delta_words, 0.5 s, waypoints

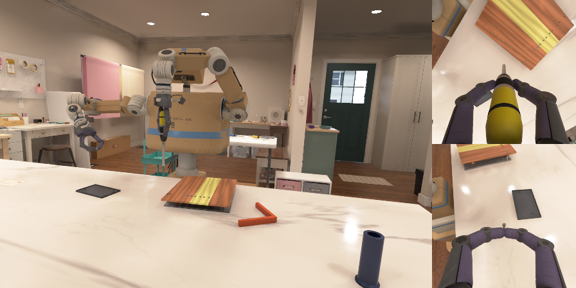R -547 240 1184, 59 71 -38, -55 1 -83, 0, tips 0 -7 129, 0 7 130. L -200 121 1004, 0 100 0, 51 0 -86, 25, tips 0 21 146, 0 -21 146. Base. Camera 378, 1 16 99, 100 -4 0

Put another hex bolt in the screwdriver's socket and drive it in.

R right 176 down 37 near 95 tipnear 12 ccw 6 tipright 21 open 1t500502499i500496498 L up 1 close 15t500476490i500533484
